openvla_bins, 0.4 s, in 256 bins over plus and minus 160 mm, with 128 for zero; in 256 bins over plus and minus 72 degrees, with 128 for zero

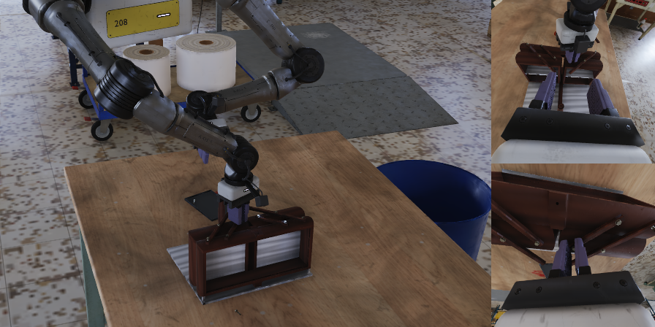R -19 130 1891, -2 88 47, -72 31 -62, 10. L -73 -24 1984, 31 74 -60, -94 14 -31, 54. Base. Camera 1174, 2 -89 -46

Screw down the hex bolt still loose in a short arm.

128 129 128 130 49 86 0 128 128 128 128 128 128 147 128 128 128
